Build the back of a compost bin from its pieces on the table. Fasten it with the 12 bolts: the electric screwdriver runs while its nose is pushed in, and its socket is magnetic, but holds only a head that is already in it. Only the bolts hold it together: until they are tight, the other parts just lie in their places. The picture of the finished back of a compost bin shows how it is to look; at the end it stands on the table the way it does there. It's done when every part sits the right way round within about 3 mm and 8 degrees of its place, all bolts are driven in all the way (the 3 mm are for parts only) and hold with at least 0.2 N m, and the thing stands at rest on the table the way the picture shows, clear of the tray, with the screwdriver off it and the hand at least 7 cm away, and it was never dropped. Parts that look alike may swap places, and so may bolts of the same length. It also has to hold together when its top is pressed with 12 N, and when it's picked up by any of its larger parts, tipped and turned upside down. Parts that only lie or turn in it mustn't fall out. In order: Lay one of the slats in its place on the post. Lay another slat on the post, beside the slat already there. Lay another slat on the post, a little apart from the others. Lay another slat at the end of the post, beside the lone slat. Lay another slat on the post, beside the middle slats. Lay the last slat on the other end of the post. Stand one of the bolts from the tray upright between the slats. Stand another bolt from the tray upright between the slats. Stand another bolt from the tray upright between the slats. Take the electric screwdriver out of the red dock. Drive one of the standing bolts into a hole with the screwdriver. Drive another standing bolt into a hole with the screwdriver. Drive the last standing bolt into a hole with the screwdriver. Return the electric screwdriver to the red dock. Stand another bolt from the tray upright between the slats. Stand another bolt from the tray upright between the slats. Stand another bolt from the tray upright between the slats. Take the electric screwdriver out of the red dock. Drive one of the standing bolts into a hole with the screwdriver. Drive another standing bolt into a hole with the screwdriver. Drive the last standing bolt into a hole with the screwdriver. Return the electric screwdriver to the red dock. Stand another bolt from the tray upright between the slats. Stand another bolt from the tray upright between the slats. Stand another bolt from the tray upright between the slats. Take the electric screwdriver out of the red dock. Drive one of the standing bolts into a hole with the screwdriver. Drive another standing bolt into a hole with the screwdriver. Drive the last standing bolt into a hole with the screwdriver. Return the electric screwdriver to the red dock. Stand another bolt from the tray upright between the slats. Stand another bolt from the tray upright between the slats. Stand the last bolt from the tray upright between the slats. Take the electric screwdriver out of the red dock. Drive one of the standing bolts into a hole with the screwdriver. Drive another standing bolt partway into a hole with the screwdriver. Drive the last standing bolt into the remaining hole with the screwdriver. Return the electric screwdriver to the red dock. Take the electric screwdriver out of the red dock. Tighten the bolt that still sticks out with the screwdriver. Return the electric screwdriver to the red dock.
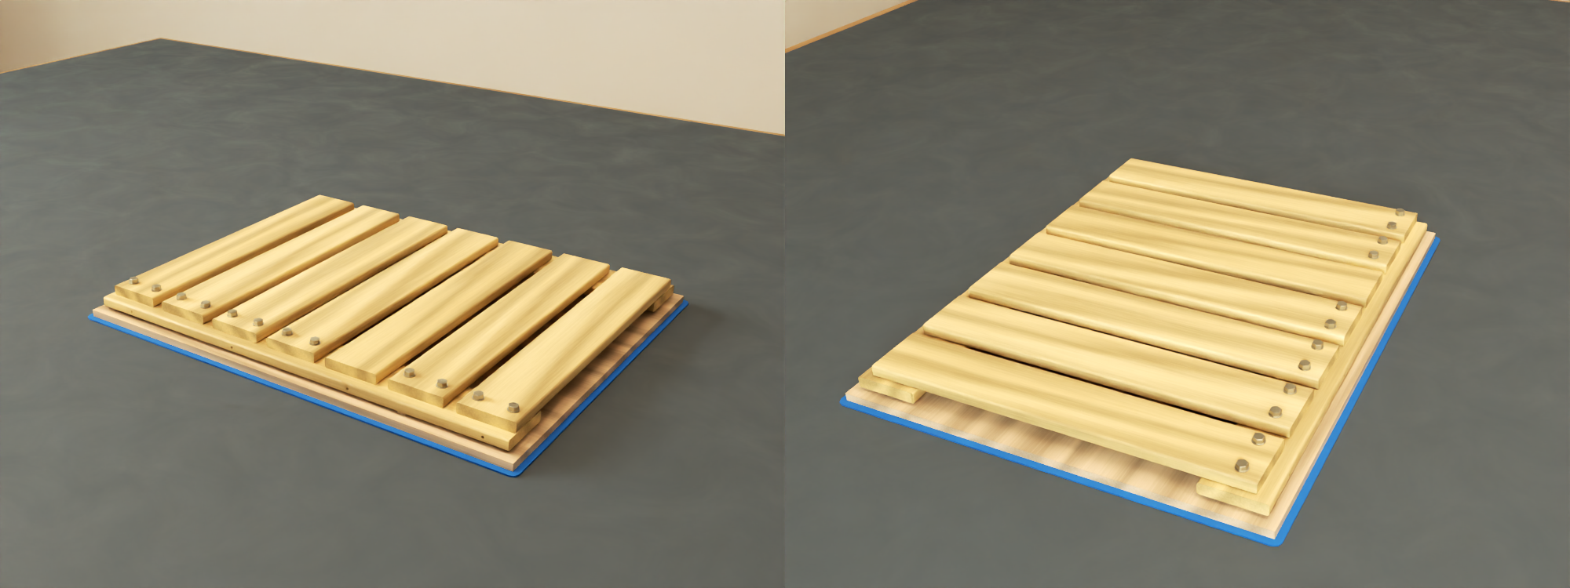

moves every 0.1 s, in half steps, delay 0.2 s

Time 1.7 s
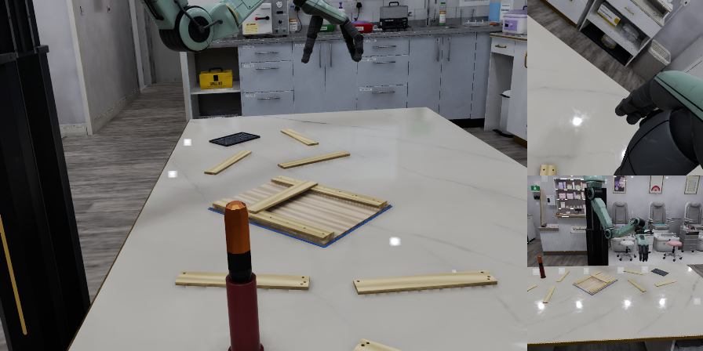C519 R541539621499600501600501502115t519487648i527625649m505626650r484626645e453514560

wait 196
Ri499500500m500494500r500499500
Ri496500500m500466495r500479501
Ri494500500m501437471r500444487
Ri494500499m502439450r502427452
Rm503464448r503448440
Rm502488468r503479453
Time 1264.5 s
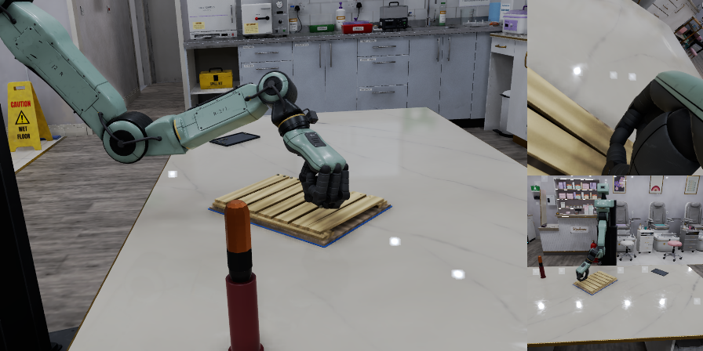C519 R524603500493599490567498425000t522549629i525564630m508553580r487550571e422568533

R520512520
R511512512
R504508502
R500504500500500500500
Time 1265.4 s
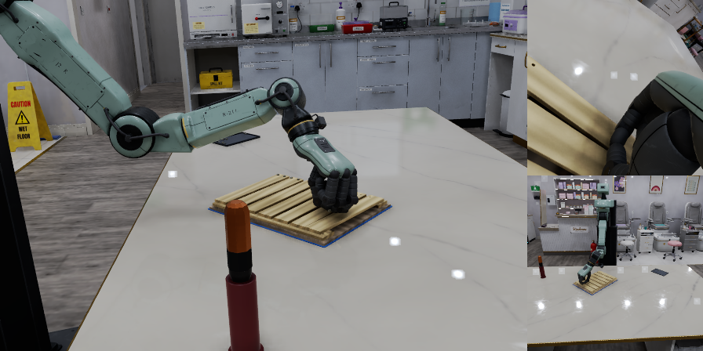C519 R528606503492599490567498425000t522549629i525564630m508553580r487550571e425566534

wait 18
Rt500502499i500498499
Rt500501500i500499500
Rt500499500i500501500
hold
Rt500498500i500501500
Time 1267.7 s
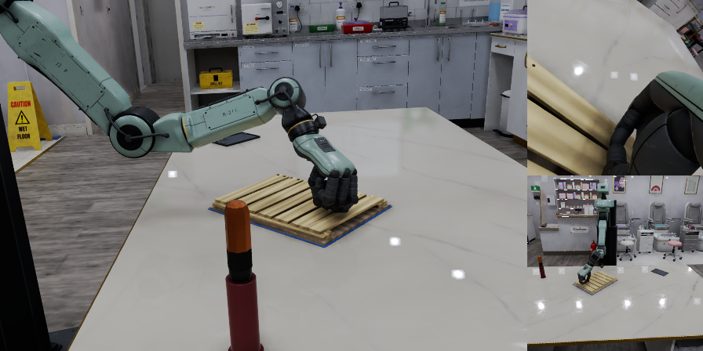C519 R528606503492599490567498425000t522549629i525564631m508553580r487550571e425566534

Ri500502500
Rt500497500i499504500m500499504r500499504
Rm500498505r500498506
Rm500498505r500499506
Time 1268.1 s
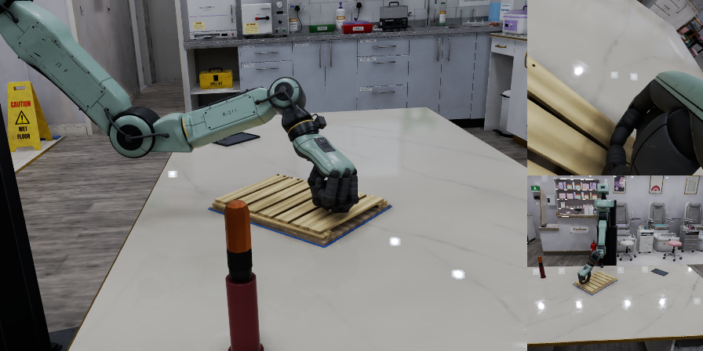C519 R528606503492599490567498425000t522547629i525566630m508552581r487550572e425566534

Rt500499500m500499504r500499504
Rm500500503
Rr500500502
R500498500m500501502r500500501
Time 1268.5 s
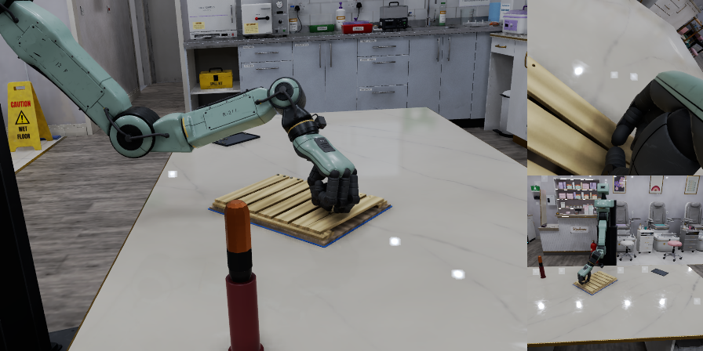C519 R528606503492599490567498425000t522545629i524569631m508551587r487548579e425566534

R500492500
R498486497m500501502
R490482490m500501501
R479480483
R477484480
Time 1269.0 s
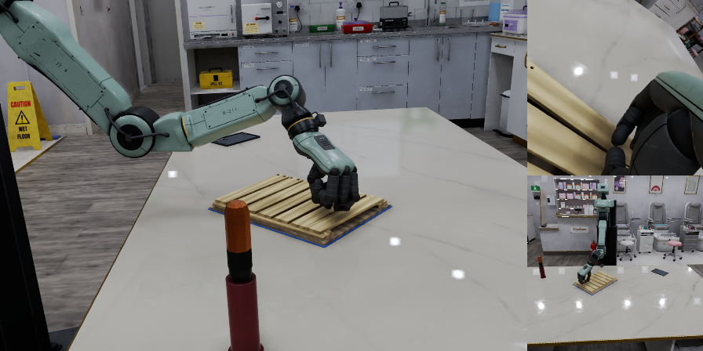C519 R528604503492599490567498425000t522545629i524569631m508552589r487548580e424567534

R479490483
R488494491
hold
hold
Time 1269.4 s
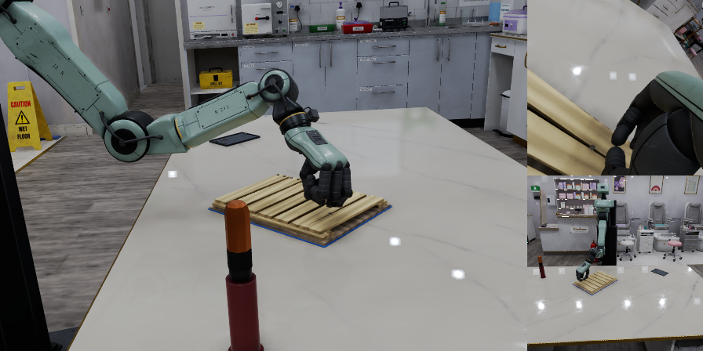C519 R523601499493599490567498425000t522545629i524569631m508552589r487548580e422569533

hold
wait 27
R500494500
R498484501
R495478514500496500500
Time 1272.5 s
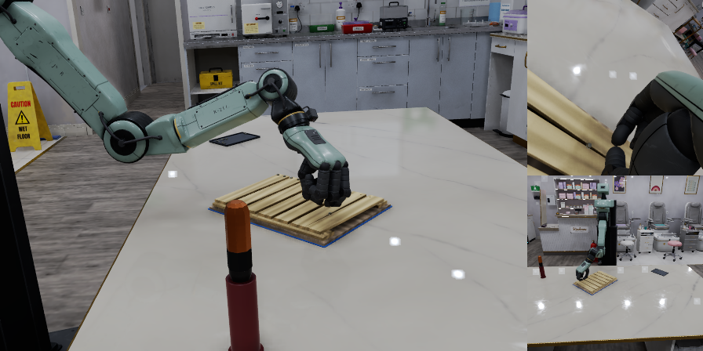C519 R523601499492599490567498425000t522545629i524569631m508552589r487548580e422568533

R488482534500490500500
R480490556500486500500
R473498576502480499500
R469502589502476499500
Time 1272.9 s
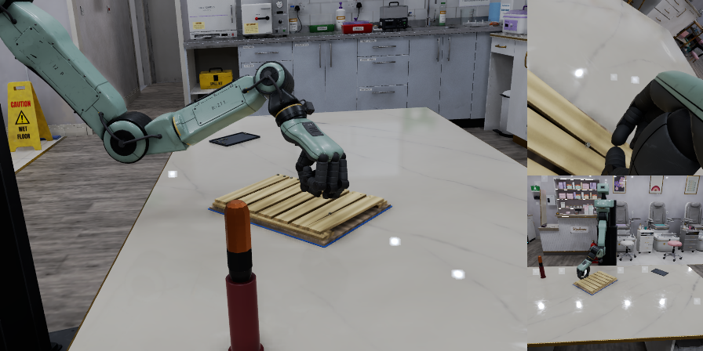C519 R521597504493599490570497429000t522545629i524569631m508552589r487548580e419570535

R467504593503474500500
R466504594503474500500
R465504592503474500500
R465502589503474500500
